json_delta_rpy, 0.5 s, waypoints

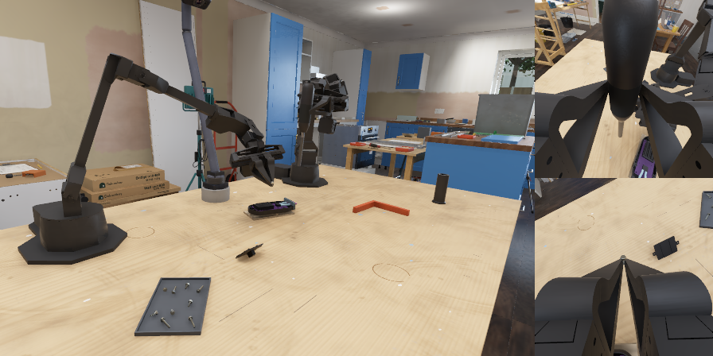R 341 -103 144, 73 -23 -64, -40 -91 -14, 2. L 359 9 325, 5 -94 -34, -99 -8 8, 32. Camera 836 -689 337, -64 74 -23, 75 66 4

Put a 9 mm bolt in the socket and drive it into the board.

{"right": {"position": {"x": -37.0, "y": 97.5, "z": 1.7}, "rotation": {"roll": -8.7, "pitch": -6.1, "yaw": 14.9}, "grip": 0.00}, "left": {"position": {"x": 0.0, "y": 0.0, "z": -0.3}, "rotation": {"roll": 0.1, "pitch": 0.0, "yaw": 0.0}, "grip": 0.41}}
